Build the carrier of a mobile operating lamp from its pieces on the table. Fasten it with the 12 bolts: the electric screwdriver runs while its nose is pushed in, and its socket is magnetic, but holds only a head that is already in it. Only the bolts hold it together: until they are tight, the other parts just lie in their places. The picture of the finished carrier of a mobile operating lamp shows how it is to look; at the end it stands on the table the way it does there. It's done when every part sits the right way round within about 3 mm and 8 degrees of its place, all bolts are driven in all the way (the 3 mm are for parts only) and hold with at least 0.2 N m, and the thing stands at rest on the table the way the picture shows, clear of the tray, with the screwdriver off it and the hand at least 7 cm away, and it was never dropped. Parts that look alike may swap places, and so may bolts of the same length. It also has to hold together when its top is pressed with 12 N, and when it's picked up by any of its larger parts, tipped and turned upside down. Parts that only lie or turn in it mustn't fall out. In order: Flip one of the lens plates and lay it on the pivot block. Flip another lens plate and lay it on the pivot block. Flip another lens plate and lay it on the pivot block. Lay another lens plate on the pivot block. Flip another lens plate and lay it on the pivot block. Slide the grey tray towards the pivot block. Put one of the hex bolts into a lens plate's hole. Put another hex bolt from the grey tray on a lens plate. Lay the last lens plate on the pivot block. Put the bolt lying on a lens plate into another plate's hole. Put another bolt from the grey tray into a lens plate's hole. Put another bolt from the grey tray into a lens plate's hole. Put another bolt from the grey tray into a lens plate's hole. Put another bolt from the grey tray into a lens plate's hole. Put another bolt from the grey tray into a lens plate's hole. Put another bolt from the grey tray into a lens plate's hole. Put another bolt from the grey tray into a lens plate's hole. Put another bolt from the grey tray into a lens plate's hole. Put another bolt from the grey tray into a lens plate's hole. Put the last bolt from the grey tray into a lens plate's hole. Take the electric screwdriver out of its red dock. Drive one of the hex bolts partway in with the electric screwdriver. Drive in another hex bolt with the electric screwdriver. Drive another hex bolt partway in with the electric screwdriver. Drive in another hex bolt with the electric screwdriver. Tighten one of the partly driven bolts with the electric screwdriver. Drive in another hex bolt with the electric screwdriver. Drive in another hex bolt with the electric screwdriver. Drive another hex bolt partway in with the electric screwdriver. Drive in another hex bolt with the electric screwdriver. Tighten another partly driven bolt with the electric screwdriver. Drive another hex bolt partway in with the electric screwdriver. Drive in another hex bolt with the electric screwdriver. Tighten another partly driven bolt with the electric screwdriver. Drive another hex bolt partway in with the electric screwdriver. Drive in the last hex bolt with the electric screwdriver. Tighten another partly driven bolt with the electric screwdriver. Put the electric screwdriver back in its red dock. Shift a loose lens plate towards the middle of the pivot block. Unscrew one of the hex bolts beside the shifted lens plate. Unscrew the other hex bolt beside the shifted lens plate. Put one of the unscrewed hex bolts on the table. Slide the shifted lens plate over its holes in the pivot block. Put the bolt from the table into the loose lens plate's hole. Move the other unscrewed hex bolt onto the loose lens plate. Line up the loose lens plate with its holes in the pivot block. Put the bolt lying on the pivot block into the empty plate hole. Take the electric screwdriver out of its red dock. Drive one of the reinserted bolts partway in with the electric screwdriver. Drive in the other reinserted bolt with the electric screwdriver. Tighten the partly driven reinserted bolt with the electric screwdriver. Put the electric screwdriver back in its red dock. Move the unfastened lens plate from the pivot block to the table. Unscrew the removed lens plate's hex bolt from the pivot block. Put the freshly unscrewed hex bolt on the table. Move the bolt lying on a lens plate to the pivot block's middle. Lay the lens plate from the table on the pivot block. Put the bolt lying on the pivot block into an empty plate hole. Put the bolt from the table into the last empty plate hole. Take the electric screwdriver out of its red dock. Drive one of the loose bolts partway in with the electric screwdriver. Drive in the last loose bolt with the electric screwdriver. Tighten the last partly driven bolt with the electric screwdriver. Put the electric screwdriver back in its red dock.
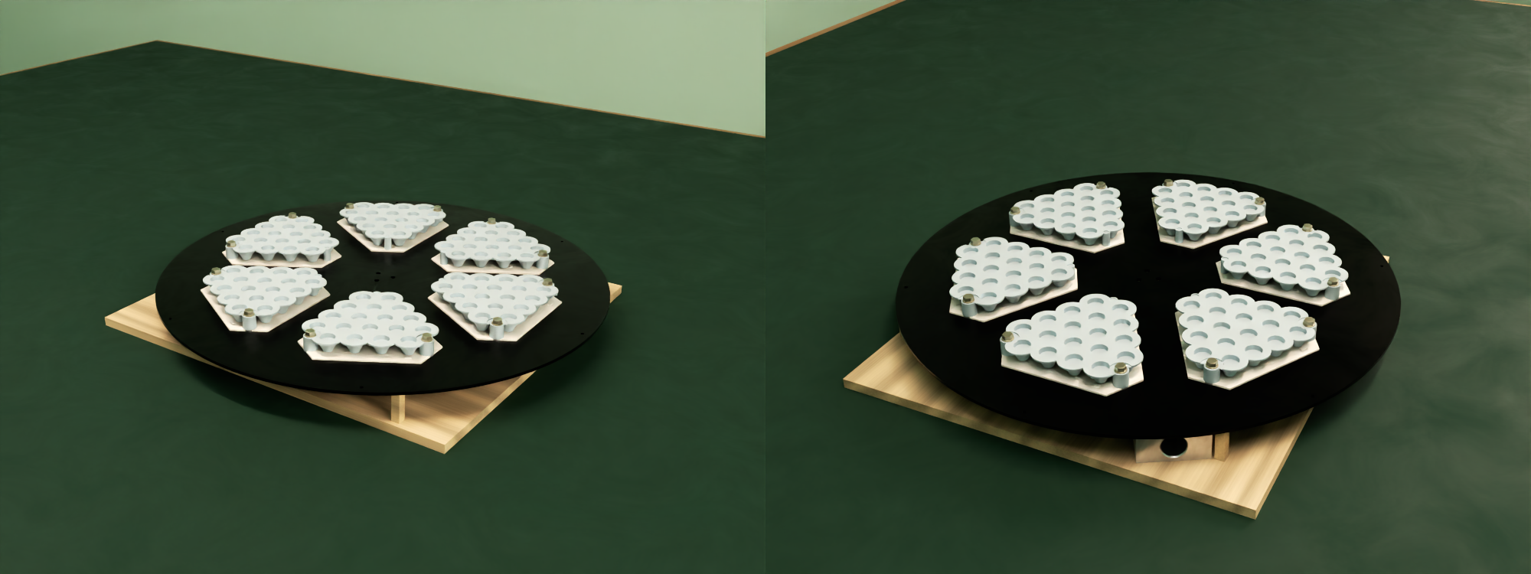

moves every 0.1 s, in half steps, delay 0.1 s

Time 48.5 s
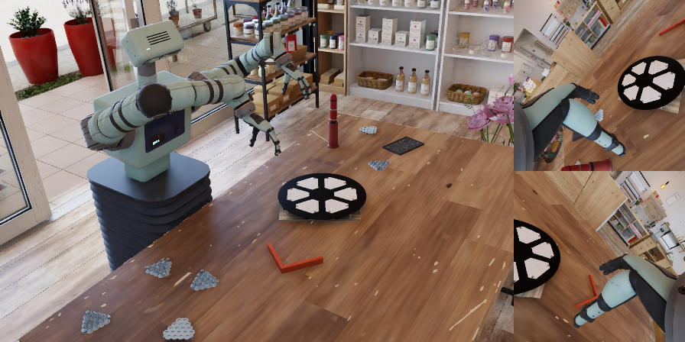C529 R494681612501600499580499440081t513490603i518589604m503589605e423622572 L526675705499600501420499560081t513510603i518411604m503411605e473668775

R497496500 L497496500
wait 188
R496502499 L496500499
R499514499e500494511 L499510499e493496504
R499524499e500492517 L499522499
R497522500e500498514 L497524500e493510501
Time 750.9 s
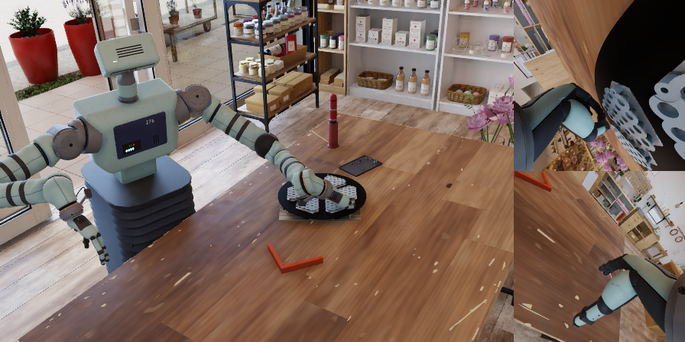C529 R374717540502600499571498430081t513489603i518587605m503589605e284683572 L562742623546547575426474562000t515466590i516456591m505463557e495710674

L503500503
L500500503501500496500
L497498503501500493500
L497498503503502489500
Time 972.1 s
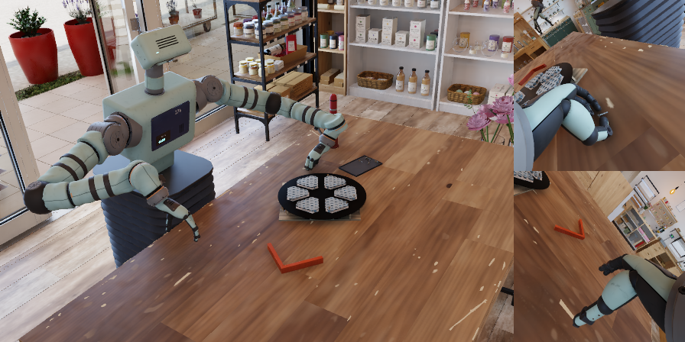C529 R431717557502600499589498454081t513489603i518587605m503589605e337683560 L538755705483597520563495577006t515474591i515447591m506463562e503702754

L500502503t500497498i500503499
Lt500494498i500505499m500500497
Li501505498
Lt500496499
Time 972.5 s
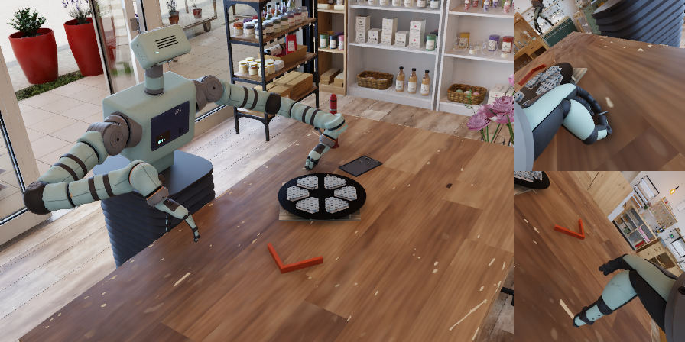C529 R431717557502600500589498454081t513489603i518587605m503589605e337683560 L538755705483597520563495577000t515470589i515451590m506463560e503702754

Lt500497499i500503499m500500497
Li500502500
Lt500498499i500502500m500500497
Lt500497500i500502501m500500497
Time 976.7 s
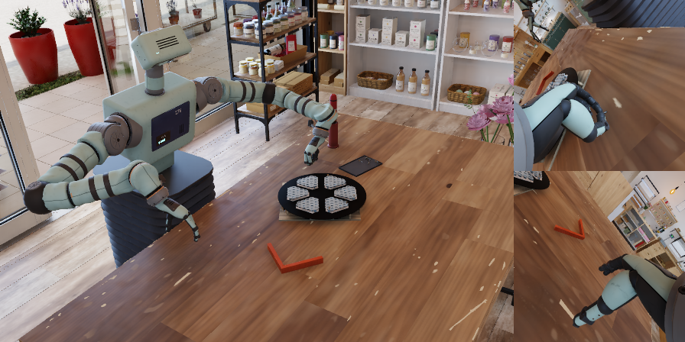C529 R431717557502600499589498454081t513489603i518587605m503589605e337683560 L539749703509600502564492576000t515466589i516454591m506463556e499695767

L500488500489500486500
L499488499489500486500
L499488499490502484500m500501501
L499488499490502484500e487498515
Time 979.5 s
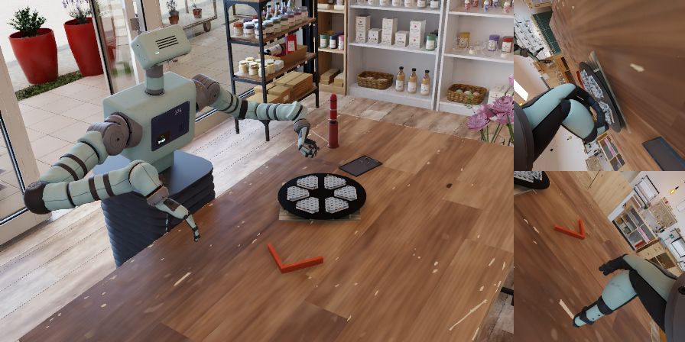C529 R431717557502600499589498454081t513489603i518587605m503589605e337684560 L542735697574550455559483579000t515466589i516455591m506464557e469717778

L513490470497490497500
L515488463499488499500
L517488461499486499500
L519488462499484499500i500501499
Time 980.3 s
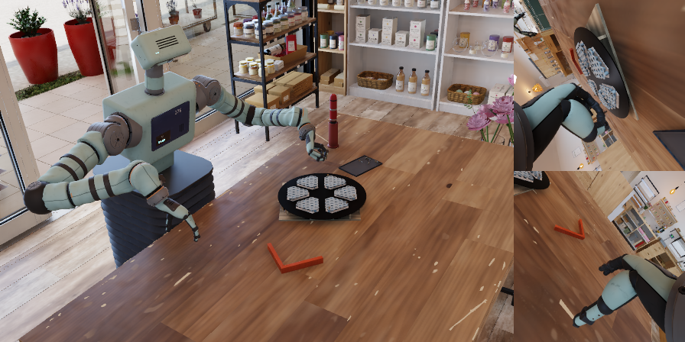C529 R431717557502600499589498454081t513489603i518587605m503589605e337683560 L551731681583548471541484590000t515465589i516455591m506464557e480721767

L520494463500484500500
L517496463500486500500
L519496462500486500500e513524445
L520496463500484500500
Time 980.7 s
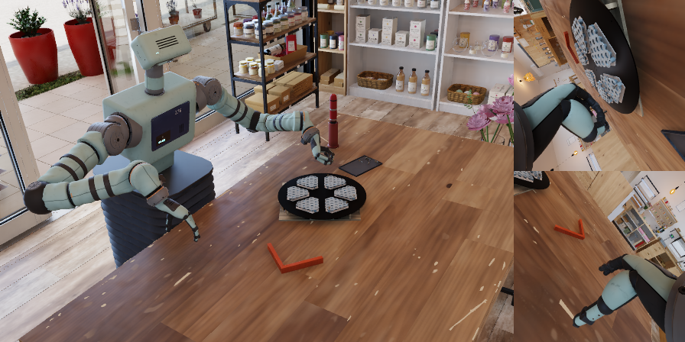C529 R431717557502600499589498454081t513489603i518587605m503589605e337683560 L557731672586548481530484594000t515465589i516455591m506464557e484725756

L520498463499484499500
L522500462500484500500
L522500462501484499500
L519502462501486499500
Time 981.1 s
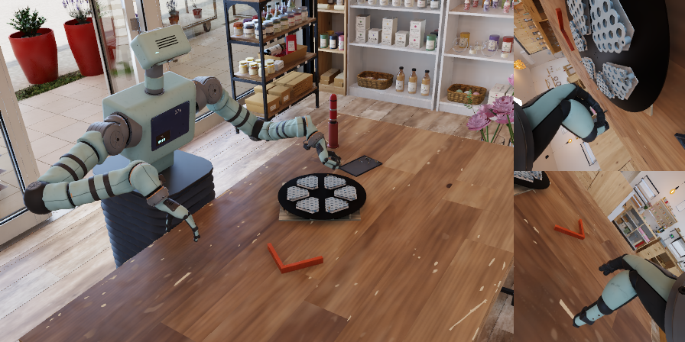C529 R431717557502600499589498454081t513489603i518587605m503589605e337683560 L562731664587548492518484597000t515465589i516455591m506464557e487728744

L514508469500488500500
L507520482499492499500
L501528493499496499500
L500530500
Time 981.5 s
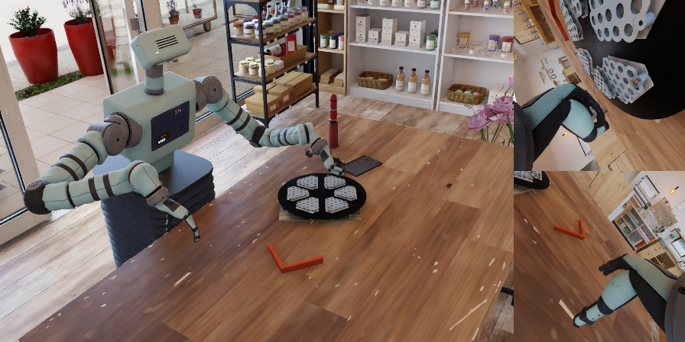C529 R431717557502600500589498454081t513489603i518587605m503589605e337683560 L565736659588548497512484598000t515465589i516455591m506464557e486731737

L500528503
L497518503
L499508501
L499502501
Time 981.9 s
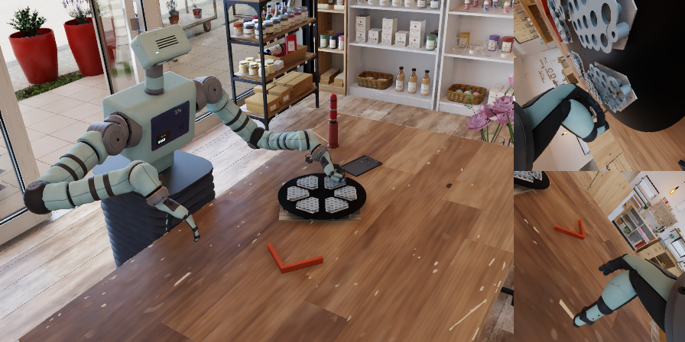C529 R431717557502600499589498454081t513489603i518587605m503589605e337683560 L565741659588547498511484598000t515465589i516455591m506464557e485732737

hold
hold
hold
hold
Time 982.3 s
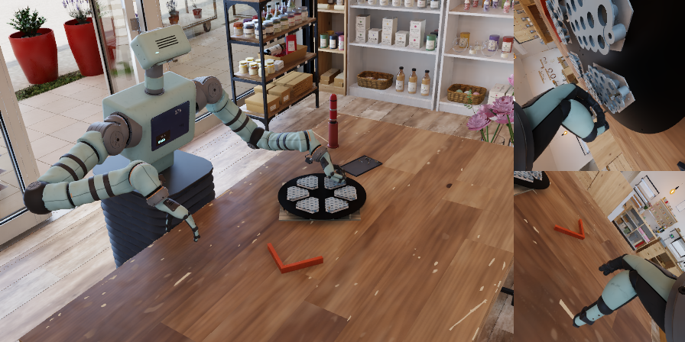C529 R431717557502600500589498454081t513489603i518587605m503589605e337683560 L565741659588547498511484598000t515465589i516455591m506464557e485732737

hold
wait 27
L499494501
L500488500
L499478501e506498492
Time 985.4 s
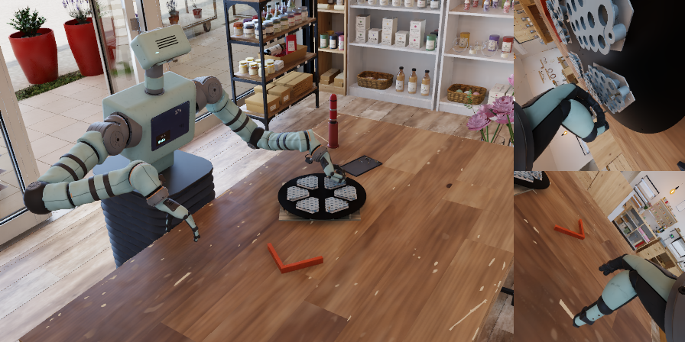C529 R431717557502600499589498454081t513489603i518587605m503589605e337683560 L565740659588547498511484598000t515465589i516455591m506464557e485732737

L497470503
L490470507499498499500
L481476513496496499500
L472484517494494497500
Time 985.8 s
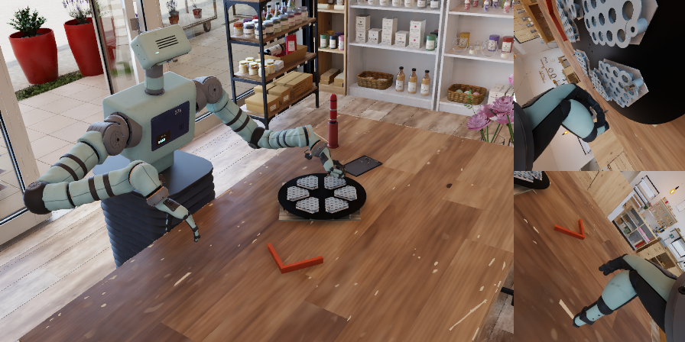C529 R431717557502600500589498454081t513489603i518587605m503589605e337683560 L563735660588547498510484598000t515465589i516455591m506464557e485732738

L464490518494492494500
L462492518494492494500
L460492519493492496500
L460494519492492494500e452524505
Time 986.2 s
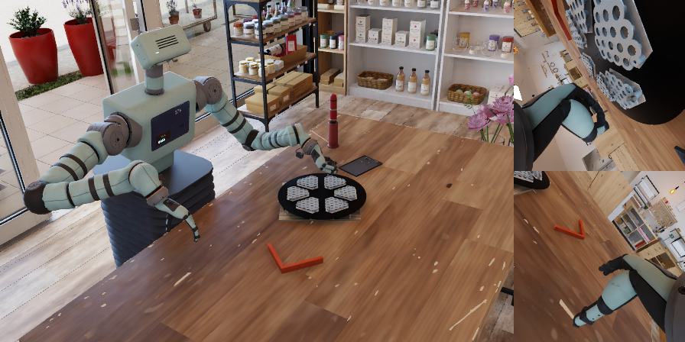C529 R431717557502600500589498454081t513489603i518587605m503589605e337683560 L556733664590544501504489599000t515465589i516455591m506464557e476737741

L462494518492492494500
L462494518494492494500
L462494518494492494500
L462496518493492496500
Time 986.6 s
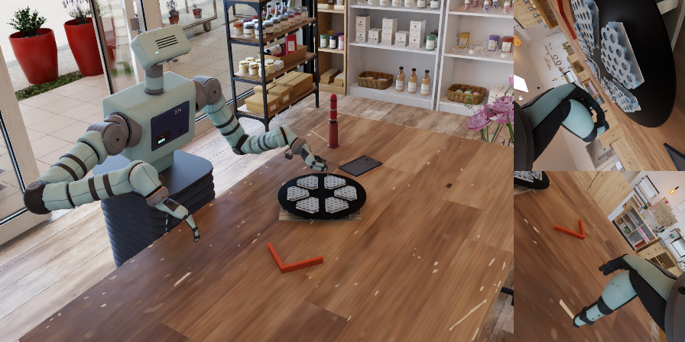C529 R431717557502600500589498454081t513489603i518587605m503589605e337683560 L547732667591540504498494600000t515465589i516455591m506464557e465741742

L463498519493492496500
L469506517494494494500
L482522510
L490530504
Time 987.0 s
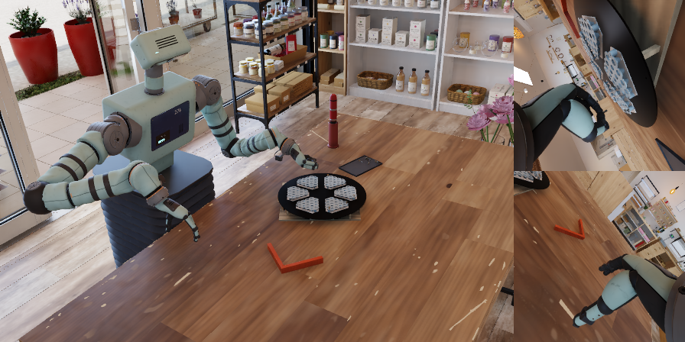C529 R431717557502600500589498454081t513489603i518587605m503589605e337683560 L540733671592537507493499600000t515465589i516455591m506464557e455744744

L497530503
L500526503
L499516501
L497506503e490504493
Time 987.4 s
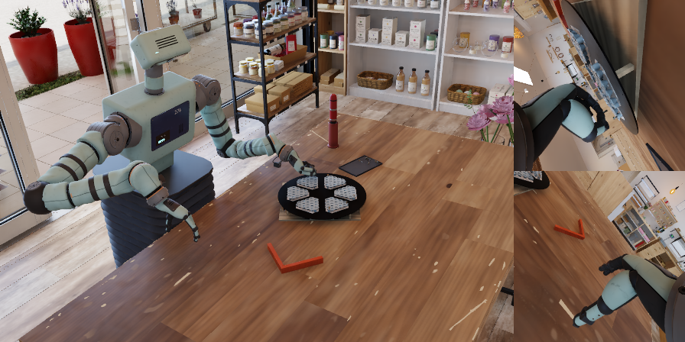C529 R431717557502600500589498454081t513489603i518587605m503589605e337683560 L539740671593537507493499600000t515465589i516455591m506464557e453744745

hold
L499498501
hold
hold
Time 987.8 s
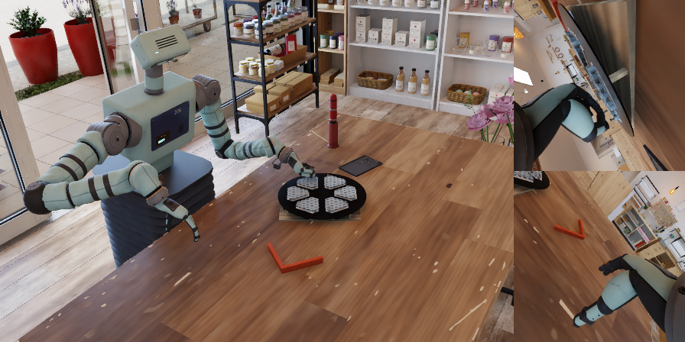C529 R431717557502600500589498454081t513489603i518587605m503589605e337683560 L539740671593537507493499600000t515465589i516455591m506464557e451745744

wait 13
L499498501499500501500
L500498500500498506500
L500498500501498510500
L499498501500498511500
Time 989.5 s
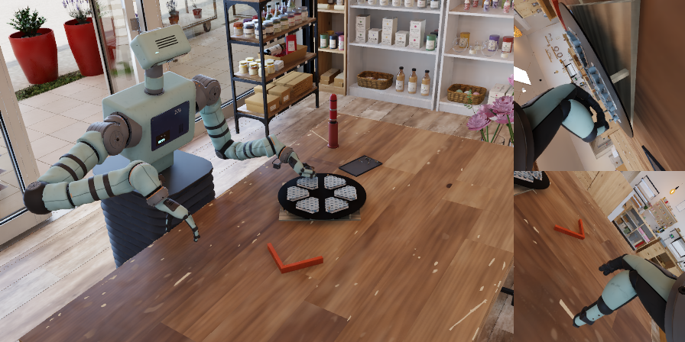C529 R431717557502600500589498454081t513489603i518587605m503589605e337683560 L539741671591541508492498600000t515465589i516455591m506464557e452745743

L499498504501496510500
hold
L500498503500500503500
hold
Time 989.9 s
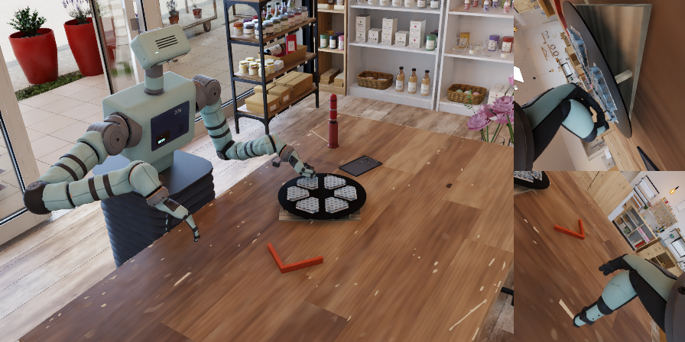C529 R431717557502600500589498454081t513489603i518587605m503589605e337683560 L539741671589545509491497600000t515465589i516455591m506464557e453745742

hold
hold
hold
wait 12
L501500501
